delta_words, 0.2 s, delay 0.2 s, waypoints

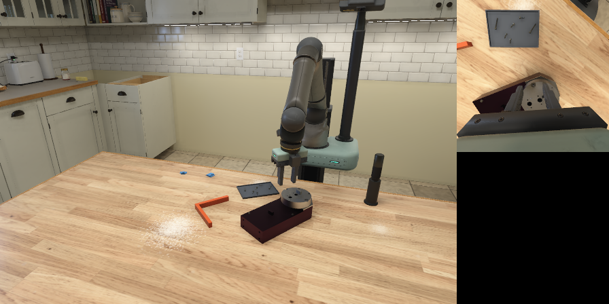R 195 495 930, -2 100 8, 95 -1 32, 40. Base. Camera 608, -1 38 92, 100 2 0

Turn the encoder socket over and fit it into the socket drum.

R left 50 up 5 away 34 tipaway 7 cw 25 tipleft 1 B500500500
